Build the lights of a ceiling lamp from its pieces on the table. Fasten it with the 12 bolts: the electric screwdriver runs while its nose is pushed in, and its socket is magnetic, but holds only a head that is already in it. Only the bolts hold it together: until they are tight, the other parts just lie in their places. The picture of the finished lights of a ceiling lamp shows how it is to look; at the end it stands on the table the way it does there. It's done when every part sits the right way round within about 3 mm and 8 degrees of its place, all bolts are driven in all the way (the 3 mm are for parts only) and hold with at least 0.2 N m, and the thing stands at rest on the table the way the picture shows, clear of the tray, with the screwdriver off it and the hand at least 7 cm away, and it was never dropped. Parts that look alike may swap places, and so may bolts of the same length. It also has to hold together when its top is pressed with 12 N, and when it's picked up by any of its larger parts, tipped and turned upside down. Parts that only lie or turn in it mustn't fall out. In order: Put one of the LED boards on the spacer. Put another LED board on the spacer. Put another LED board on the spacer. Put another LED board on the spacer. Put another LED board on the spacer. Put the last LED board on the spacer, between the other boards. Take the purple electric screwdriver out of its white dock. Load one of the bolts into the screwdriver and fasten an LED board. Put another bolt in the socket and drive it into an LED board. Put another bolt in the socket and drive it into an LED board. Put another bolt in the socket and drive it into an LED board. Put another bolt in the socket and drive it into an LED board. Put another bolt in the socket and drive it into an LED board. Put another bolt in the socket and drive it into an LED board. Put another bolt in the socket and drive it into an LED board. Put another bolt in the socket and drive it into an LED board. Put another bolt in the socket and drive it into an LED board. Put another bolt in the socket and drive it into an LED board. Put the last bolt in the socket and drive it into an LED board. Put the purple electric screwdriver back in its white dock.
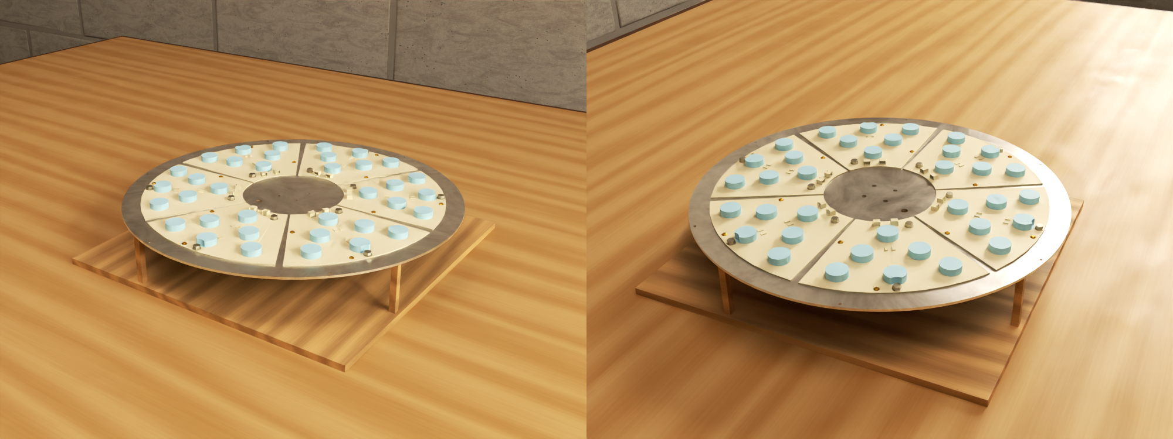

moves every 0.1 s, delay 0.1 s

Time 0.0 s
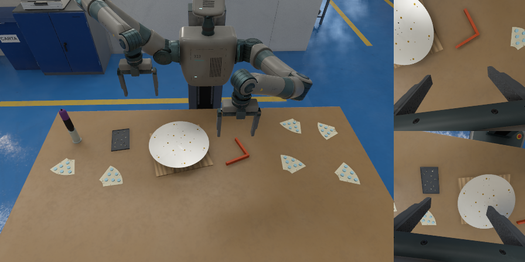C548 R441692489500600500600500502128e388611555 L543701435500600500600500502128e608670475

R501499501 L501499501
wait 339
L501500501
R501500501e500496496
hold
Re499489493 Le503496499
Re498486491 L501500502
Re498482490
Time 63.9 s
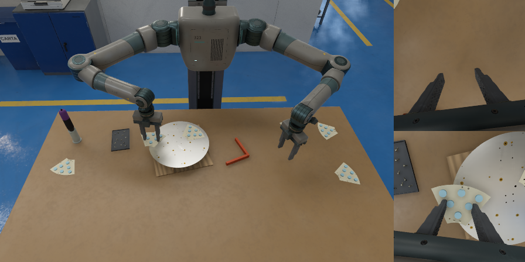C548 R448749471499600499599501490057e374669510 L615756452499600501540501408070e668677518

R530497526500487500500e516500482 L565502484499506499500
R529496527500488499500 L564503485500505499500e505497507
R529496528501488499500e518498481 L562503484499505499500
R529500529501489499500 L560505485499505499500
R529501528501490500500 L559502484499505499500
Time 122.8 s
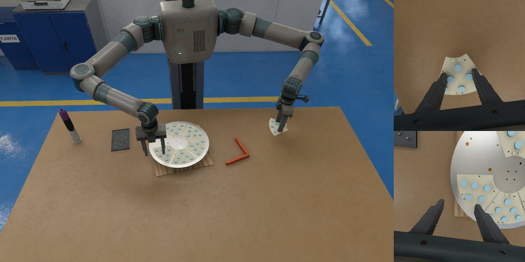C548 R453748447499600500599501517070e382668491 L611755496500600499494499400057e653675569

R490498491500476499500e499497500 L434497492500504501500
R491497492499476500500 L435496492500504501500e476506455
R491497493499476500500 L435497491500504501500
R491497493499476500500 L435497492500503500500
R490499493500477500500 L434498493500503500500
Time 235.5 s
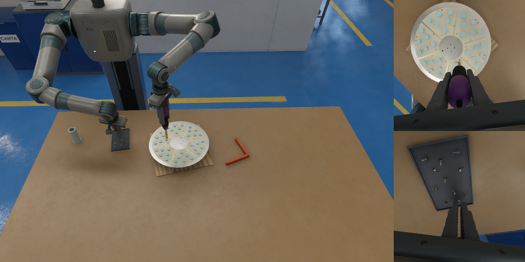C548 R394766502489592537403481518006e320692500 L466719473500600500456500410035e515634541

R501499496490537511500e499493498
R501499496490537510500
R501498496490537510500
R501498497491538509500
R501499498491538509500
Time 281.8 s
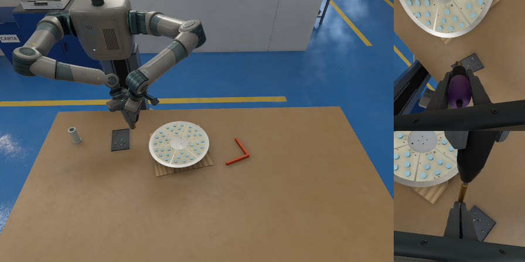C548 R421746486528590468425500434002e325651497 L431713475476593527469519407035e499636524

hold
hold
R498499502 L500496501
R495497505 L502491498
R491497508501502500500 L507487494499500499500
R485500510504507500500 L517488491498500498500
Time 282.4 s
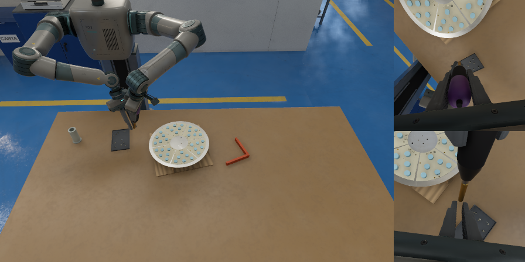C548 R421745486528590468425500434012e325651497 L432712475476593527469519407035e499636524

R481505510508513500496 L528492488496500496500
R479512509513521500500 L538498488494500494500e509497508
R479517507516526501500 L544503487491500492500
R479519504517529501500 L545505488490500491500
R481519502516530502500 L545506489489500490500e513498513
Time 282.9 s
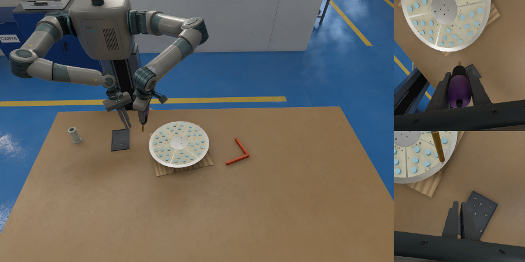C548 R413749490522594475412507453006e321654497 L445711469482596520470514406035e502634527

R482519501515531503500 L545507489489500490500
R483520502514531505500 L544509489490500491500
R482521502513532506500 L544510488491500492500e512503510
R483523502512530506500 L540513489493500494500
R486524500510527506500 L530517493495500495500
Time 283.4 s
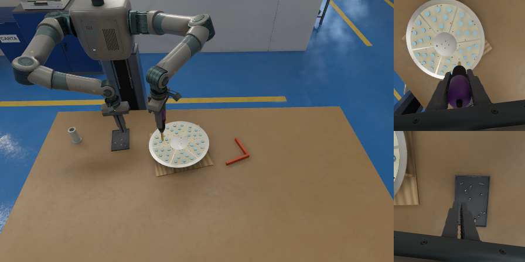C548 R406758491509599490400509500006e320663496 L465715463496600504471503404035e510634534

R489523500508521505500 L519520496
R494518500504512503500 L509517498
R496512501 L503512499
R498506501
hold
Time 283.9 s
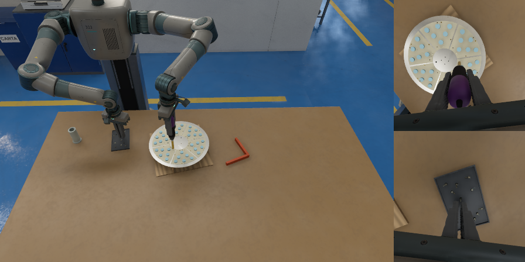C548 R402768490501600500404501529006e322670497 L474724460500600500471500404035e512638535

R499500501500500500500
R499499501
hold
hold
hold
hold
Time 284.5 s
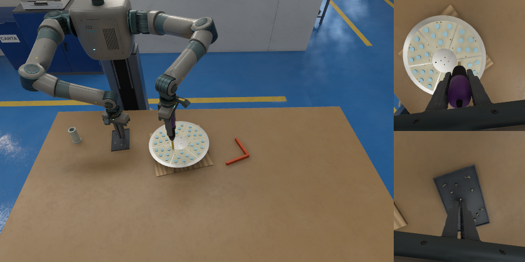C548 R402768490501600500404501529006e322671497 L474724460500600500471500404035e512638535

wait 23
R499501501e503499500
R499503501500498500500 L498498500e496500497
R498505501 L498499500
R499504501500498500500 L499499500
R499503501 L499499500
R499502502 L499500501
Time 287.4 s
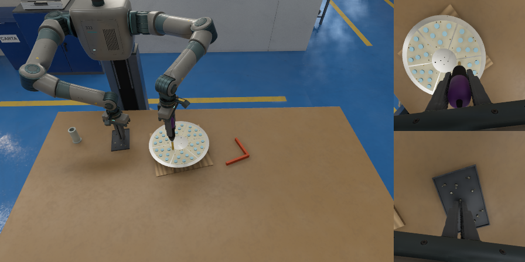C548 R401770490501600500404500527006e322671497 L474725460500600500471500404035e512638535

R499502502 L499501501
hold
R499501501 L500502501
L499502501
L499502501
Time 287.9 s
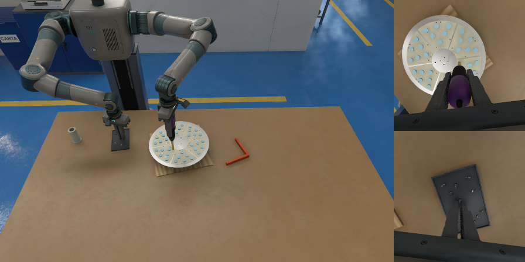C548 R401771491501600500404500527006e323672497 L474725460500600500471500404035e511638534

hold
hold
hold
hold
hold
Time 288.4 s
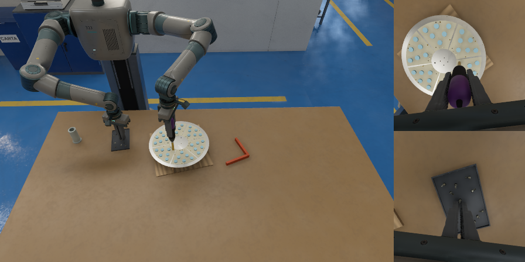C548 R401771491501600500404500527006e323672497 L474726460500600500471500404035e511639534

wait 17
R499500501500500500497
hold
hold
hold
hold
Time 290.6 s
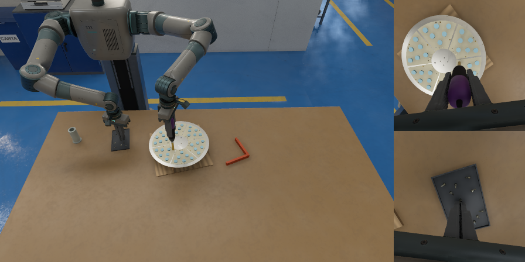C548 R401771491500600500404500527002e323672497 L474726460500600500471500404035e511639534

hold
L499500501
L499503501
L499506501
R499498501 L499507501
R499496501 L499507501
R499492501
R500490500 L499506502
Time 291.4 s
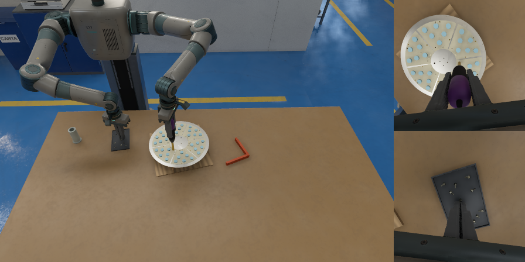C548 R401770491500600500404500527002e323672497 L474727460500600500471500404035e511640534

R500490500
R500491500 L499507501
hold
hold
L499507502
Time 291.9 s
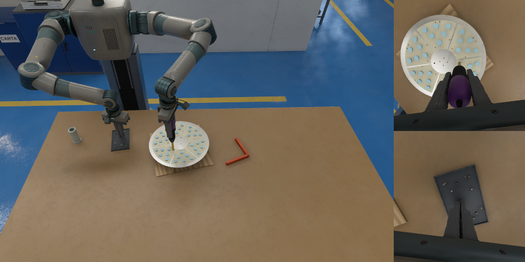C548 R401767491501600500404500527002e322670497 L474727460501600500471500404035e511640534

hold
hold
L499507502
hold
L500507502
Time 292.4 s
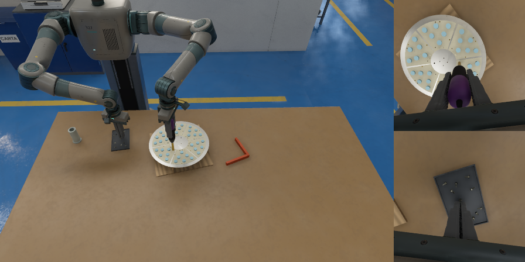C548 R401767491501600500404500527002e322670497 L474727460501600500471500404035e511640534

R499499501 L500508502
hold
hold
hold
hold
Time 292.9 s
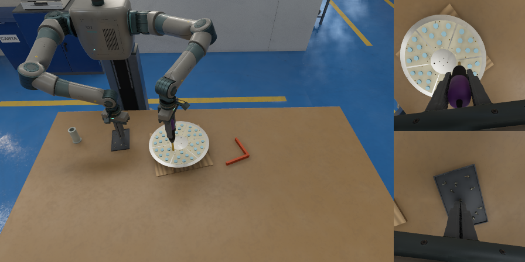C548 R401767491501600500404500527002e322670497 L474727460500600499471500404035e511640534

hold
hold
hold
hold
hold
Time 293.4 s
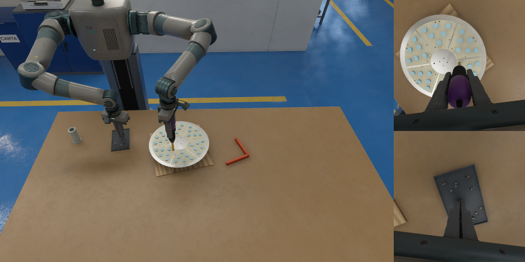C548 R401767491501600500404500527002e322670497 L474728460500600500471500404035e511640534

hold
L499500502
L499480503e499490502
L499464503
L497466503
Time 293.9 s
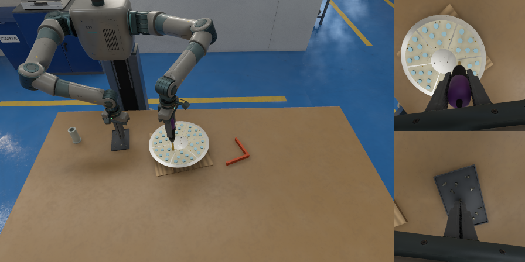C548 R401767491500600500404500527002e322670497 L474725460500600500471500404035e512639534

L496478502
hold
L498496500
hold
hold
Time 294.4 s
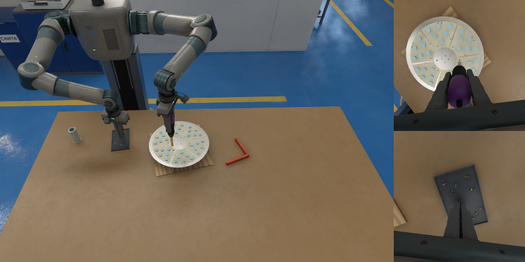C548 R401767491500600500404500527002e322669497 L473718460500600500471500404035e511636535

hold
hold
hold
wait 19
R499496501499499499500 L497496502
R500490501498497498500 L492494504
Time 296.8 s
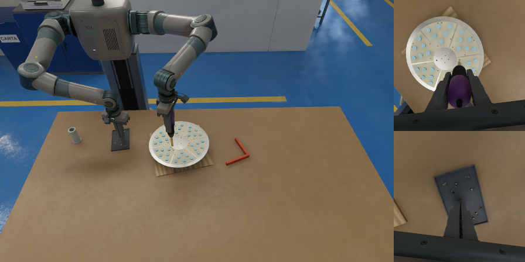C548 R401767491500600500404500527002e322669497 L473718460500600500471500404035e511635535

R503484501495492496500 L483490507500500501500
R508479500491484493500 L473486510502498502500e491492494
R513478499486477491500 L465483512505496504500
R517480498482472490500 L462483511510492508500
R518483498480470490500 L461484507514489511500
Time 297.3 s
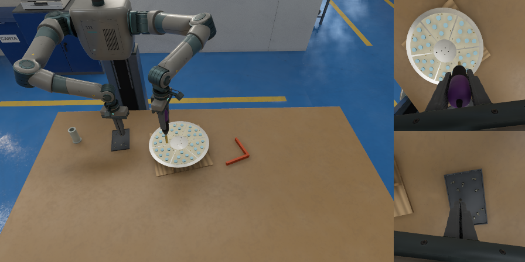C548 R404761490508599491401509510002e319665496 L465715463498600502473501404035e509633534

R518486498478470491500e493490500 L463487504518487513500
R518487497476470492500 L463489501520486513500e473512471
R519487496475471494500 L463491502521486513500
R521484495474472495500 L462494503519487512500
R523484496474475497500 L464502507517489509500e478517478
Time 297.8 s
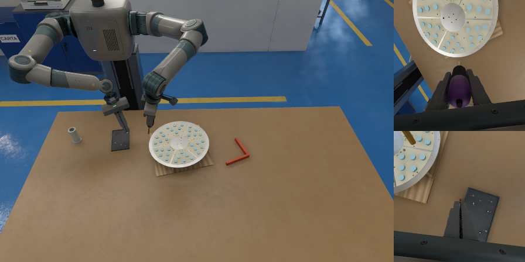C548 R412754488530589467410515460002e317659496 L449709465477594526489525404035e500636525

R523483496477479498500 L468506509513491507500
R519485498484486499500 L475511510509494504500
R513489499491493499500 L481513510506496503500
R507494500 L488511509
L494507506
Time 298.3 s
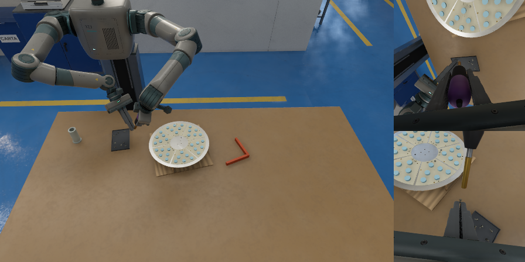C548 R421748486543576452425501434002e321658496 L437713468464584540498542409035e494643519

L497503504500500500500
hold
hold
hold
hold
hold
